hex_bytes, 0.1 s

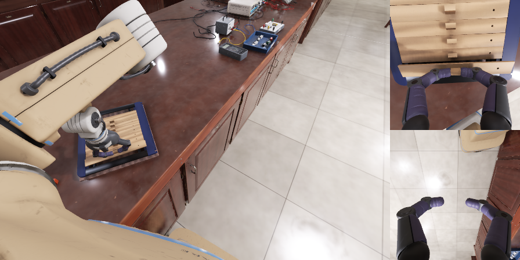R 508 289 96, 0 100 0, -79 0 61, 39, tips 0 -28 130, 0 27 131. L -289 541 341, -4 98 21, 93 -4 37, 13, tips 0 16 129, 0 -13 130. Base. Head 28 50. Camera 586, 0 77 64, 100 0 0

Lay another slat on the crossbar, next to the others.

800800800800800800B178008008008008008007F8803810800800800FFF800800800800800800800800800800800
